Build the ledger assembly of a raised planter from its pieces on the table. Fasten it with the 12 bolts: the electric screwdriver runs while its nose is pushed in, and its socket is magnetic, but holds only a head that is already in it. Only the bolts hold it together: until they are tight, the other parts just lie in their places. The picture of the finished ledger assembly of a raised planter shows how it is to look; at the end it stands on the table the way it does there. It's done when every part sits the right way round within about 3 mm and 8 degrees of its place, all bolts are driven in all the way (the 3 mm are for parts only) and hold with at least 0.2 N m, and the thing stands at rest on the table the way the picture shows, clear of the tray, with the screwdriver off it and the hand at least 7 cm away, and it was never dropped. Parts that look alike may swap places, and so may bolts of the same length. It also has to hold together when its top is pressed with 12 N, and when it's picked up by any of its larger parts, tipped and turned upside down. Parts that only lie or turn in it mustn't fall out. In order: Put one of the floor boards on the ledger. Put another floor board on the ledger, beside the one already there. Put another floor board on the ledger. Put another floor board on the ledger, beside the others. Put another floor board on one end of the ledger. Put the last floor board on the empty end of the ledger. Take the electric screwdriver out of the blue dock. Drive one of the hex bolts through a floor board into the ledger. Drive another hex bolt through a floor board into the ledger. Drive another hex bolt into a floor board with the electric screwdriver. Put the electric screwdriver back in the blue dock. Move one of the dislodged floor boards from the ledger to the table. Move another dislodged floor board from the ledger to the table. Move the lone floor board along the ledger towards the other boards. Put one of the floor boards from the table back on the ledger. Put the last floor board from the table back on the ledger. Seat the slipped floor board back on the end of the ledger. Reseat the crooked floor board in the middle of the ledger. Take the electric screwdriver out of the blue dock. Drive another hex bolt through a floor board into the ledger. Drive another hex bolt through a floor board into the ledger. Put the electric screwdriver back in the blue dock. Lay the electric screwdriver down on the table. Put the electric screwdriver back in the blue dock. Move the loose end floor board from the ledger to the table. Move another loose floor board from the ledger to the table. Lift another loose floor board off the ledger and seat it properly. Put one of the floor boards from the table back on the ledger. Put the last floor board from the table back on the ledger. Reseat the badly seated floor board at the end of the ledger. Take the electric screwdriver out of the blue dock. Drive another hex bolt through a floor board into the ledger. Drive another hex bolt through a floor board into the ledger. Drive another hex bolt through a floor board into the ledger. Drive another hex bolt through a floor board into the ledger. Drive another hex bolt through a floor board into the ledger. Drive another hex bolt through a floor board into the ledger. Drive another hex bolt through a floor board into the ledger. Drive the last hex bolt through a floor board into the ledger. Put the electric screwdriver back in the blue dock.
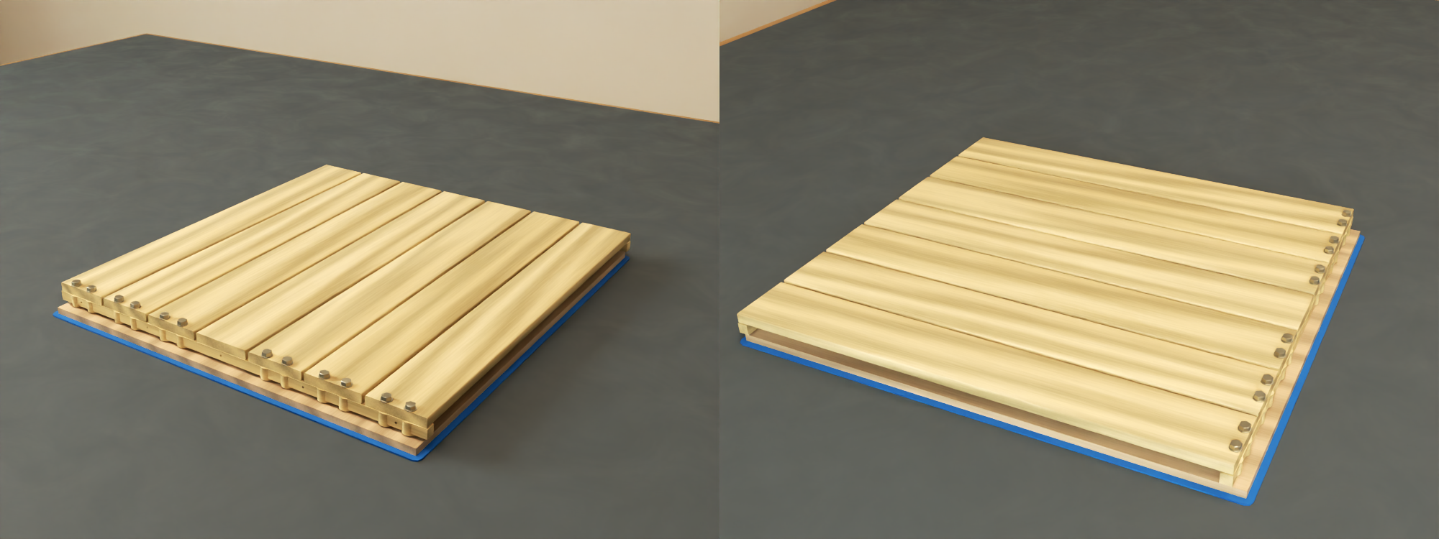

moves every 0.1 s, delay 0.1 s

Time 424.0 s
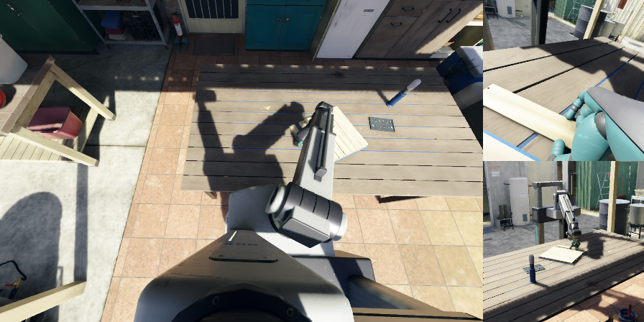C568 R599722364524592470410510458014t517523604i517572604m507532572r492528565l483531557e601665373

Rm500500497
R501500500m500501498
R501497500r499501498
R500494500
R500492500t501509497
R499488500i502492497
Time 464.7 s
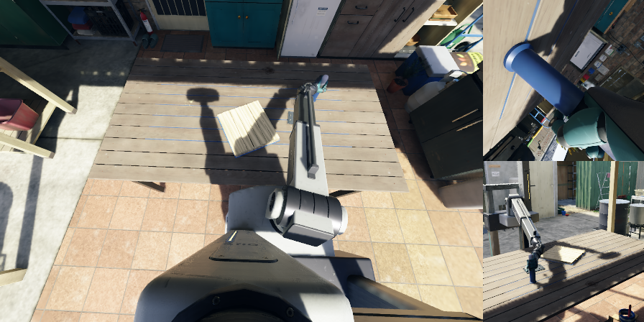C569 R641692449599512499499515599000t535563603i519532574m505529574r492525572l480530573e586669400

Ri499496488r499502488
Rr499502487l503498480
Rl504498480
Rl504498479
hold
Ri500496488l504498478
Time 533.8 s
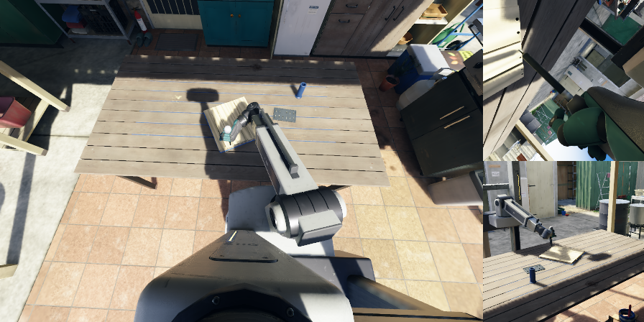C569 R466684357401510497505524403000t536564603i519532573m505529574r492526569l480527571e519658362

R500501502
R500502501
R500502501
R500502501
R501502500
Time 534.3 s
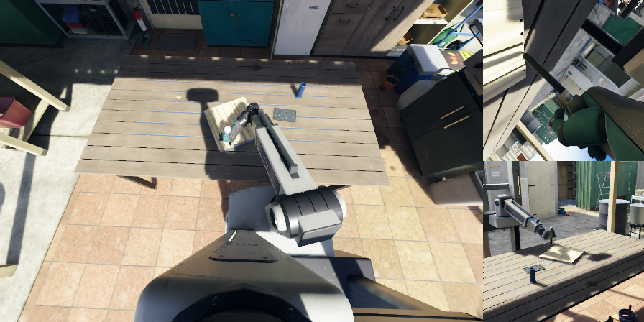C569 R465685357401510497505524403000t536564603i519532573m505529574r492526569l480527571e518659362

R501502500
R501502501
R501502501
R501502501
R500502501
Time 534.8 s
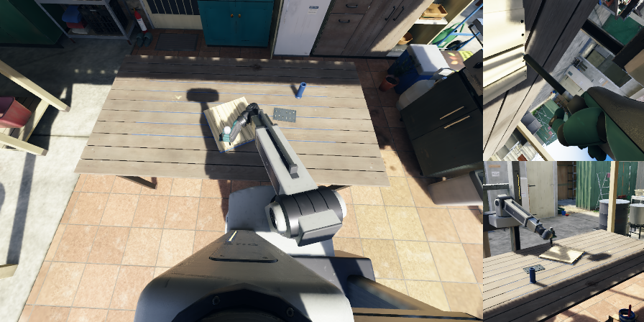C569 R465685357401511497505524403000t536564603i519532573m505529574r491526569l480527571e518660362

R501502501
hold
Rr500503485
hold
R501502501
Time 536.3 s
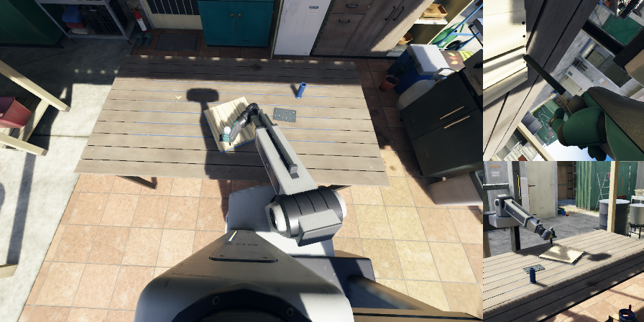C569 R465686357401511497505524403000t536564603i519531574m505529574r492526569l480527571e518660363

hold
hold
hold
R502502501
hold
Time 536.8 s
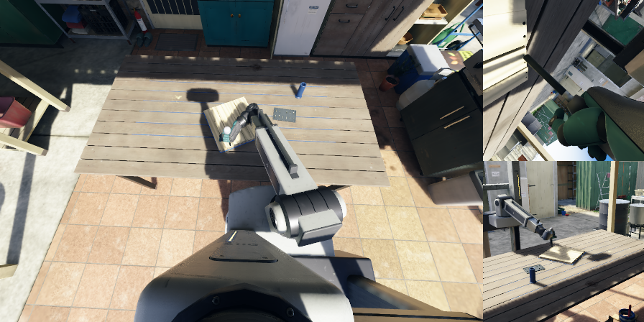C569 R465686357401511497505524403000t536564603i519531574m505529574r492526569l480527571e518660363

hold
hold
hold
R501502501
hold
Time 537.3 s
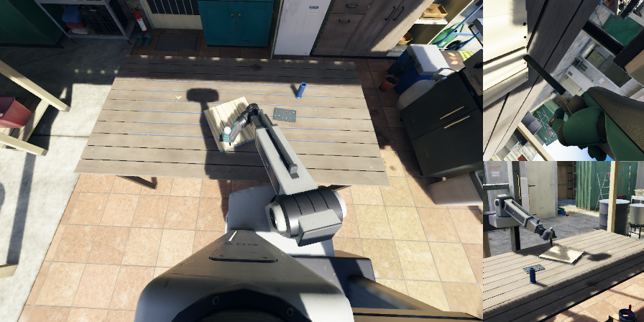C569 R465686357401511497505524403000t536564603i519531574m505529574r492526569l480527571e518660363

R501502501
R501502501
hold
hold
R501502501
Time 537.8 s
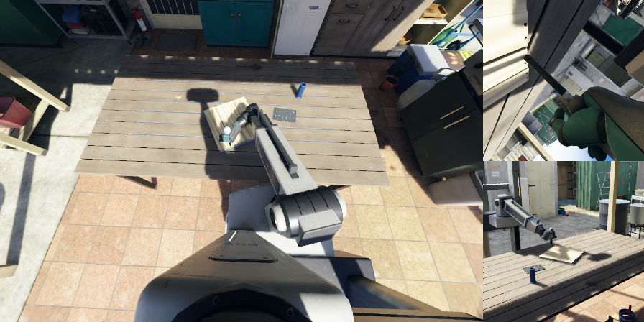C569 R465687357401511497505524403000t536564603i519531574m505529574r492526569l480527571e518661363

hold
hold
hold
hold
R501502501
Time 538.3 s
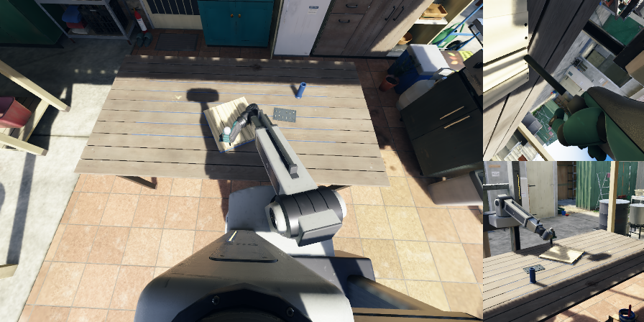C569 R465687357401511497505524403000t536564603i519531574m505529574r492526569l480527571e518661363

hold
hold
hold
hold
hold
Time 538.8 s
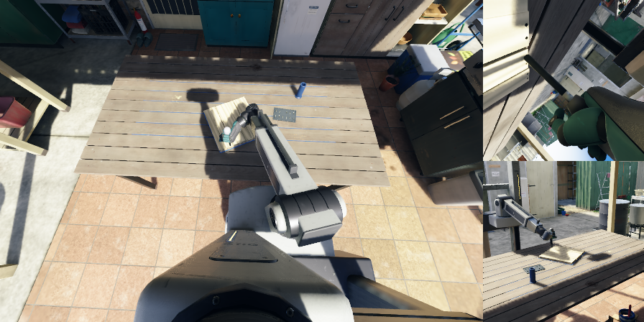C569 R465687357401511497505524403000t536564603i519531574m505529574r492526569l480527571e518661363

hold
hold
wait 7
R502500501
R502498501
R502497501
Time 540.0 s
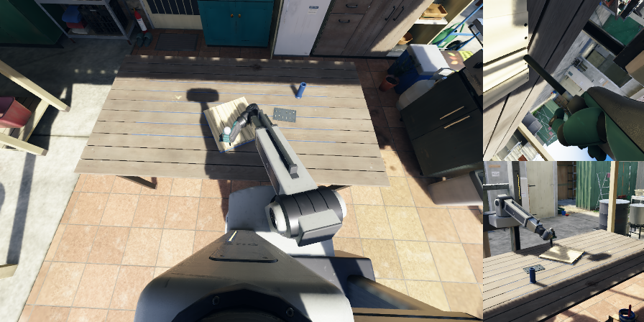C569 R465686357401511497505524403000t536564603i519531574m505529574r492526569l480527571e518660363

R502496500
R502495500
R502493500l503499477
R501493501
R501495501
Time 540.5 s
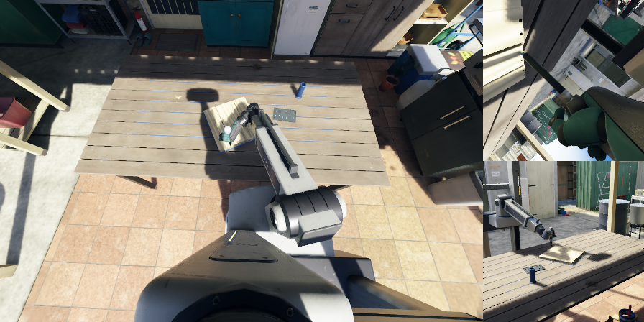C569 R466684357401510497505524403000t536564603i519531574m505529574r492526569l480527571e519659362

hold
R501499500
hold
hold
hold
hold
Rr499503484
hold
hold
hold
hold
hold
hold
Ri501500496
hold
hold
hold
hold
Ri501499496
hold
hold
Ri500498497
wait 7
Ri501499496
hold
hold
hold
hold
hold
hold
Ri501499497
hold
Rl502499477
hold
hold
hold
Rl503499477
hold
Rr500503484
R504497502502500499500
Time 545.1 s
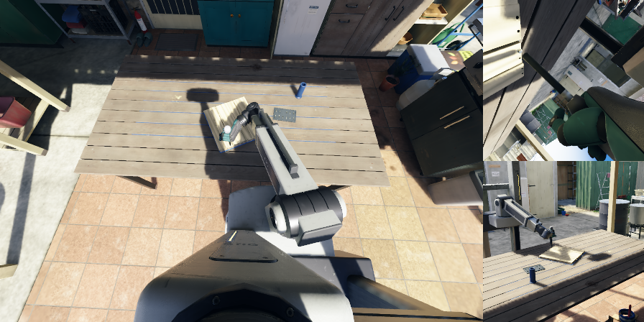C569 R466683357401510497505524403000t536564603i519532574m505529574r492526569l480527571e519658362

R510492504506501498500
R519489507511502498500
R528491512514502497500
R535494517515503497500
R540498520516503497500
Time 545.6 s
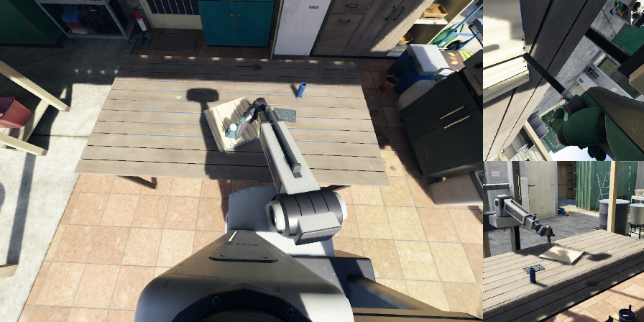C569 R479680363401513504503545411000t536564603i519532574m505529574r492526569l480527571e528649361

R545501521517503497500
R547502521516503497500
R547503522515503497500
R546505523514503496500
R545507523514503496500
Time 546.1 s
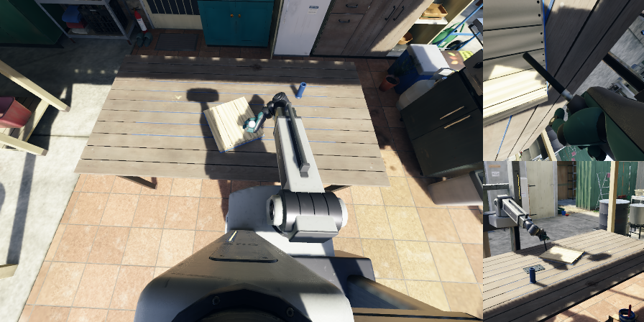C569 R504682375402516513501569427000t536564603i519532574m505529574r492526569l480527571e548645362

R545508521514503497500r499503485
R547508520513503497500
R548509519513502497500
R548511519513502497500
R548514517513503497500
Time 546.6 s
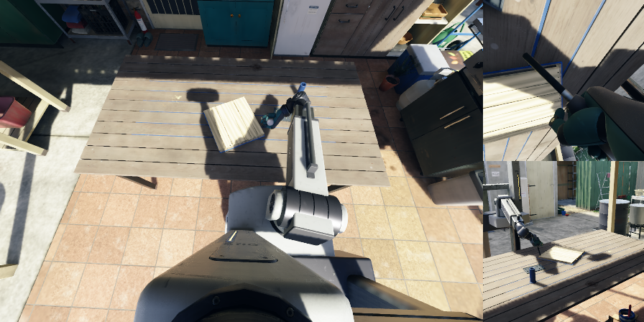C569 R529687385403515521502585447000t536564603i519532574m505529574r492526569l480527571e568646364

R548516515513503497500
R548517513513503497500i501498497l503499477
R546518511513503497500
R543519510513503496500
R537520509513503496500
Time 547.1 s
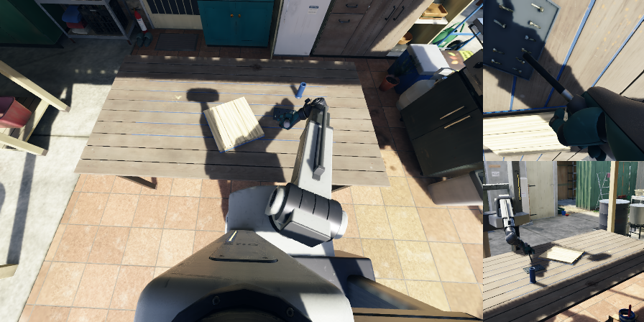C569 R552696391405513528503594467000t536564603i519531574m505529574r492526569l480527571e588653361

R530520507512503497500
R523520506510502498500
R516518504507502498500i501499496
R508513503504502498500
R503506502
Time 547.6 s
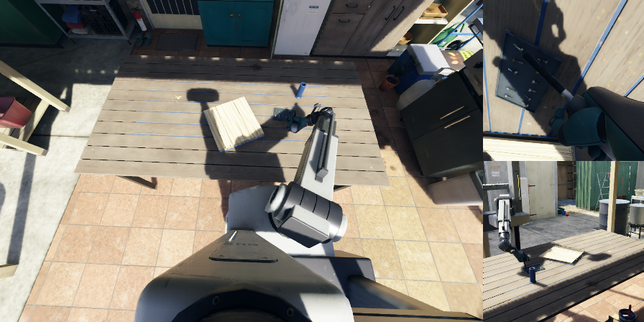C569 R563705394406510533505598483000t536564603i519531574m505529574r492526569l480527571e596662358

hold
R500500500
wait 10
Ri501500496
hold
hold
hold
Ri501499497
hold
hold
hold
hold
Ri501498497
hold
R500501501
R499502502499500500500
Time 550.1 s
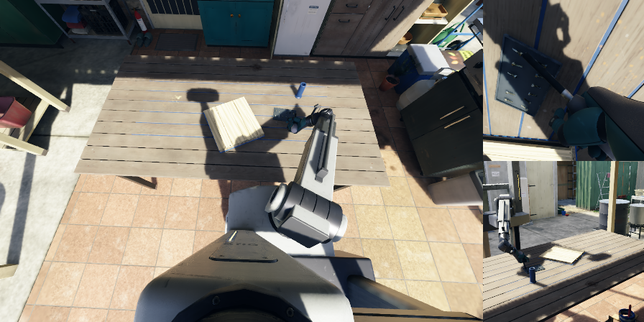C569 R563706394406511533505598483000t536564603i519531574m505529574r492526569l480527571e596662358

R497503503499500501500
R496503503
R497503503
R498503503499501500500
R499503502
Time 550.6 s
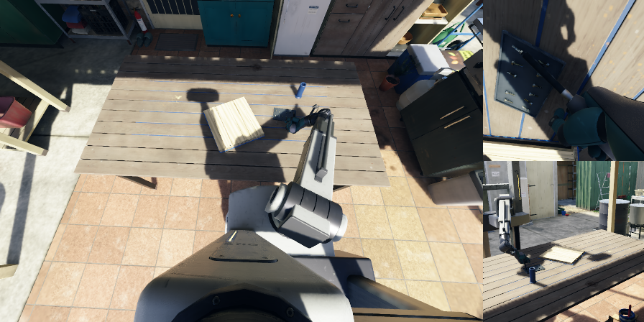C569 R561708395406509534504598482000t536564603i519531574m505529574r492526569l480527571e595664360

R499502500
hold
R500501500i501499496
R500502501
hold
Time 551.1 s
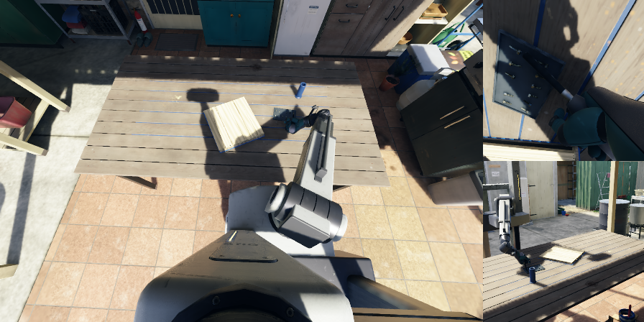C569 R561709395406509534503598482000t536564603i519531574m505529574r492526569l480527571e595665360

R500501501
R500501501i500499496
R500500500
R500499500
hold
hold
hold
hold
hold
Ri501499497
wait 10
R500500501
R500500503i502499497
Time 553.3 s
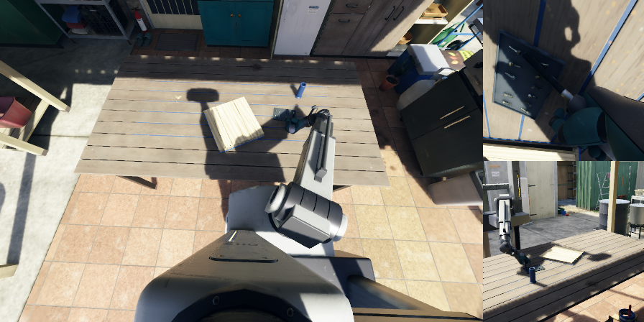C569 R561709395407510534504598482000t536564603i519532573m505529574r492526569l480527571e595665360

R500500505499500501500
R500500505
R501500505
R502500506l502499477
R503500507i501498497
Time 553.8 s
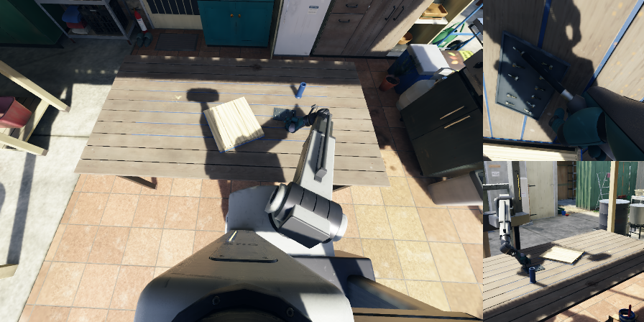C569 R561709398406509534503598482000t536564603i520532574m505529574r492526569l480527571e595666362

R503500507
R502500506
R501500504i500499496l503499477
hold
hold
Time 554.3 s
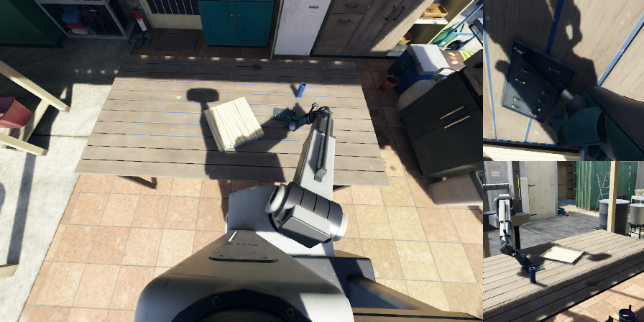C569 R562709400406509534503598482000t536564603i519531573m505529574r492526569l480527571e596666364

hold
hold
hold
hold
Rr500503485
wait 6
Rr499503485
Rl503499477
hold
hold
hold
hold
hold
Ri501500497
hold
hold
R502500500499498500500
R505500498499494500500
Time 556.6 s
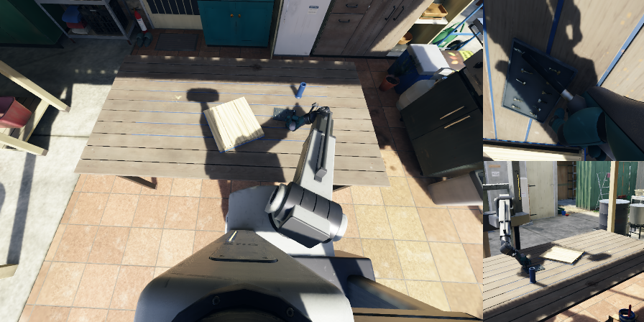C569 R562709400406509533503598482000t536564603i519532573m505529574r492526569l480527571e596666365

R506500498500493500500i501499497
R505500499500494500500
R504499500499496500500
R503499501499497500500
R503499501
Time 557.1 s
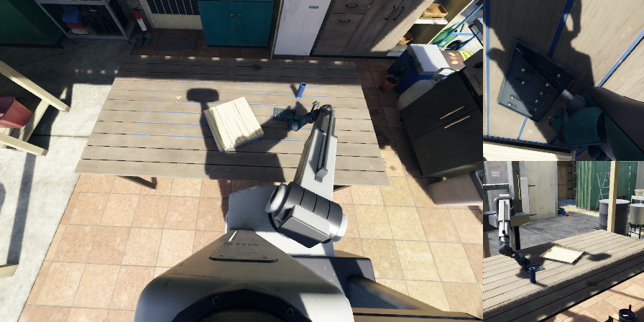C569 R565708399403509524504598482000t536564603i519532573m505529574r492526569l480527571e600666368

R502499501
R501499502i501498497
R500499502
hold
hold
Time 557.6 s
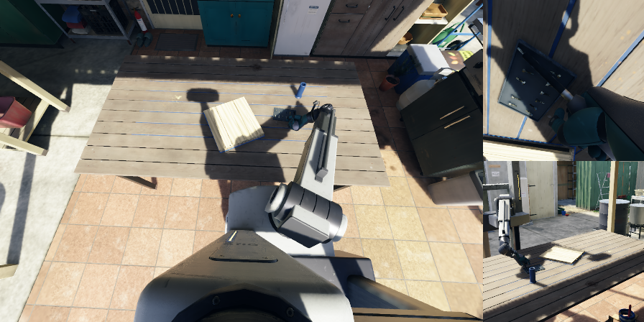C569 R565708399403509524504598482000t536564603i519531574m505529574r492526569l480527571e600666368

hold
hold
hold
hold
R501500501500499499500i501499496
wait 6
R500499500
R499498499
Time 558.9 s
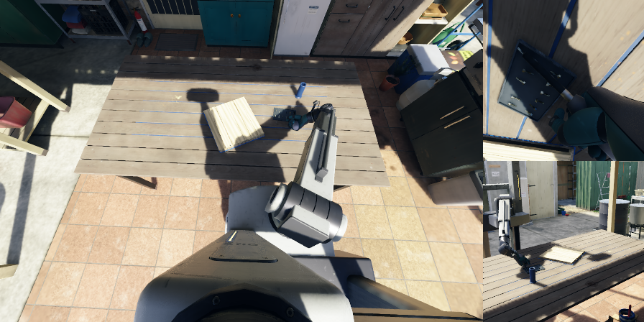C569 R565708398403509523505598482000t536564603i519531574m505529574r492526569l480527571e600665368

R499496496
R499494492
R499494487
R499496484
R499498488i500499496
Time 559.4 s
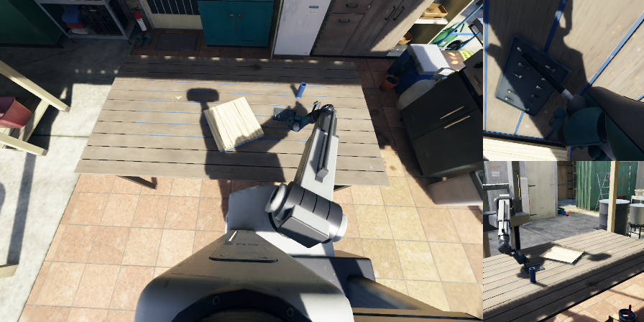C569 R564706394403509523505598482000t536564603i519531573m505529574r492526569l480527571e599663363

hold
R500500500
Rr500503486
hold
Ri501499497
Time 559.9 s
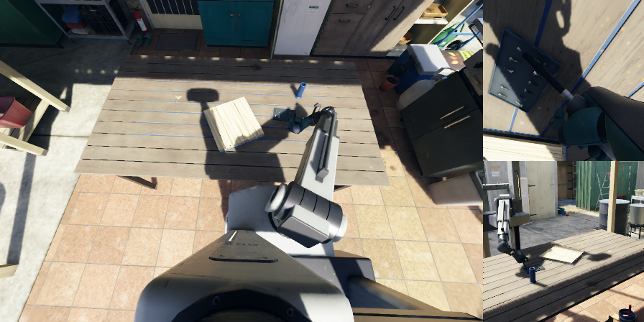C569 R564705391403509523505598482000t536564603i519532573m505529574r492526569l480527571e599663361

Rl502499477
hold
hold
hold
Rl503499477
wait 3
R499498500
R493492500497500499500
R485486499495500499500
R475483497493501499500
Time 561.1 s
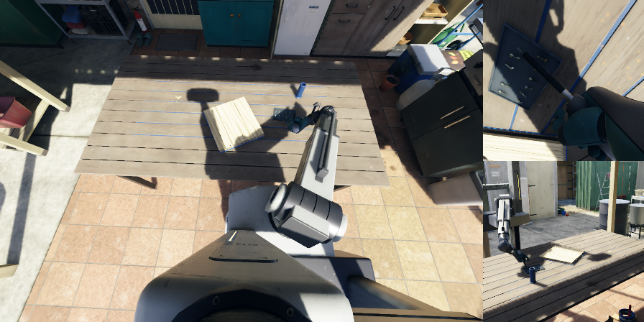C569 R559701391403511523505597477000t536564603i519532573m505529574r492526569l480527571e596660362

R467483495491501499500r499503485
R461484493490501499500
R456486491489501499500
R454487490489501499500
R453487490490501499500i502498497
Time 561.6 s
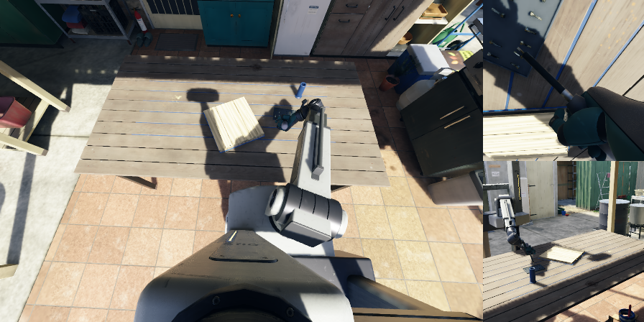C569 R539694387404516523506592461000t536564603i519532573m505529574r492526569l480527571e577651361

R452487488490501500500
R451488486490501500500
R452490483490501499500
R453492481490500499500
R455493483490500500500i501499496
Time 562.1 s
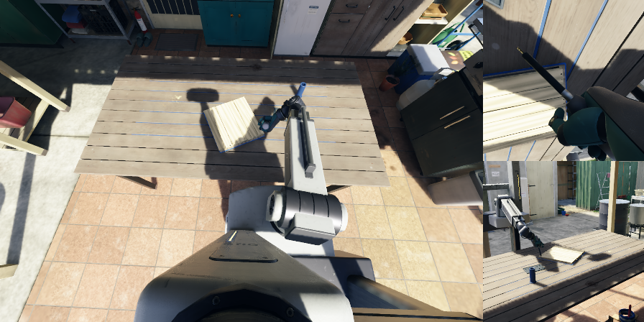C569 R510688377405522521507582443000t536564603i520531574m505529574r492526569l480527570e554645357

R455493485490501500500
R456494483490501499500
R456494481490501499500i500499496
R454494481489501500500
R452495481488501500500
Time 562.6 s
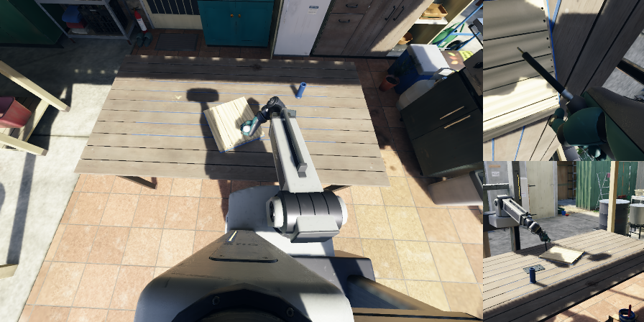C569 R488686368406527519506571430000t536564603i519531573m505529574r492526569l480527570e534642352

R453496482488501499500
R456498482488501499500
R459498480488501500500
R462498478488501500500i501499497
R468499480489500499500
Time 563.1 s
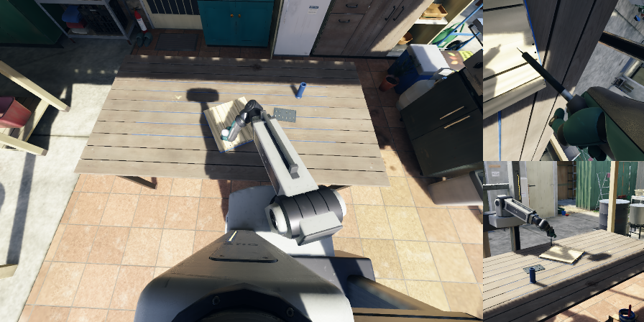C569 R461685356407533515505552415000t536564603i519531573m505529574r492526569l480527570e514643348

R474501484489500499500
R482503490490501500500
R488505495493501500500
R494503499496500500500
hold
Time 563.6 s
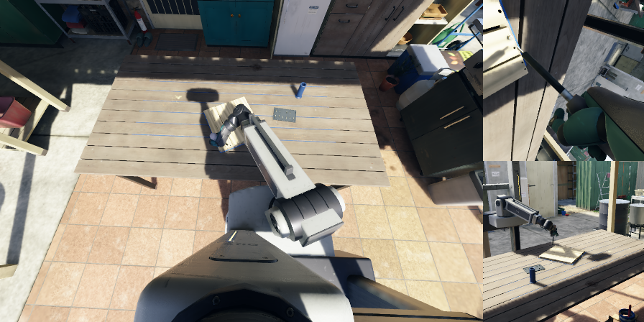C569 R454686351407535512504541409000t536564603i519531573m505529574r492526569l480527570e506646348

hold
hold
hold
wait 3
Ri501500497
Rl503500478
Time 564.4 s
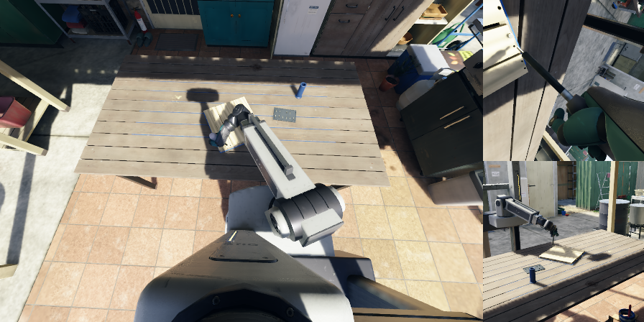C569 R454686351407535511504541409000t536564603i519532574m505529574r492526569l480527570e506646348

R502501501
R504502502
R504503503
R503502503i501499497
R502501501
hold
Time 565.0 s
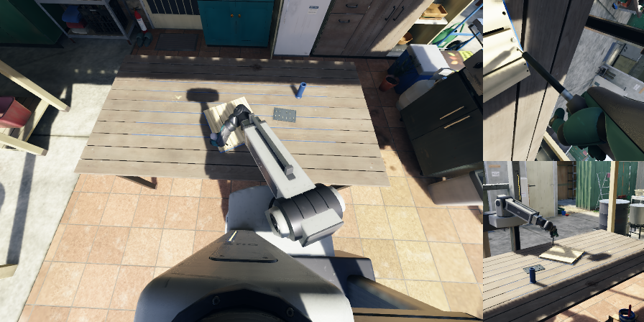C569 R455688352407535511504541409000t536564603i519532573m505529574r492526569l480527570e507647349

R501500500
R500500500
R500501500i501498497
R501501499
R501500499
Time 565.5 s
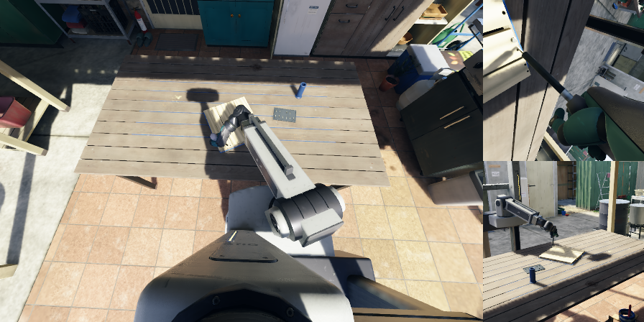C569 R454688352407535511504541409000t536564603i519532574m505529574r492526569l480527570e507648348

hold
R501500500r499503485
R501501500
R501499501l502499479
hold
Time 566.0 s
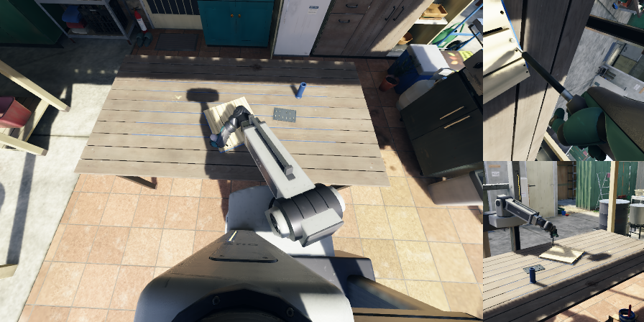C569 R454689351407535511504541409000t536564603i519531574m505529574r491526569l480527570e507648348

hold
Ri500499496
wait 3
R501499501500500500500
hold
Ri501499497l503500479
R501499501
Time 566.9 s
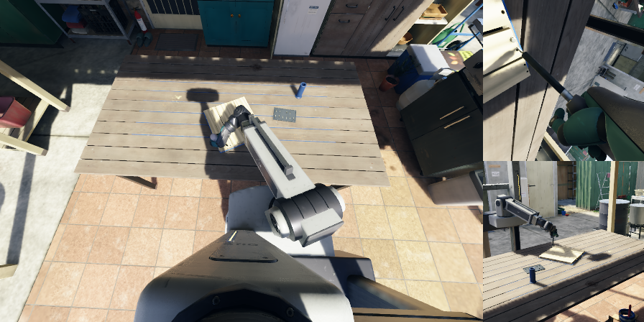C569 R454688351407535511504541409000t536564603i519531573m505529574r491526569l480527570e507648348

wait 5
Rr500503485
hold
R501499501
R500498502
R500498502499501500500
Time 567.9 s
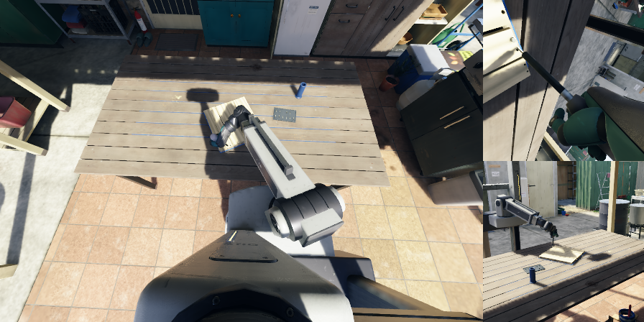C569 R454688352407535511504541409000t536564603i519531573m505529574r492526569l480527570e507647348

Ri502499497
R501500500500500500500
hold
R500501500
R500500500
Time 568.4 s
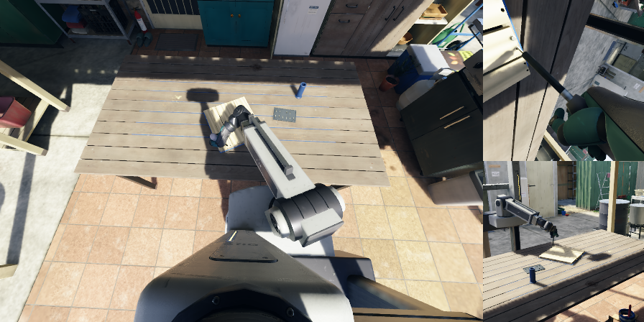C569 R454688352407534512503540409000t536564603i520531574m505529574r492526569l480527570e507648348

R500500500
R499499500i501499497
R502497502498500503500r499503484
R509493505494500508500
R514491509491500512500i500499497
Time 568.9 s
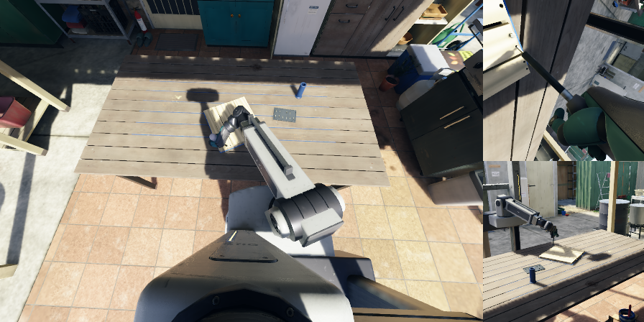C569 R454688352406531511502538408000t536564603i520531574m505529574r492526569l480527570e509649350

R515491511491500514500i500499498
R515493511491500513500
R514494511492500512500
R511497509494500510500l502499479
R506500504
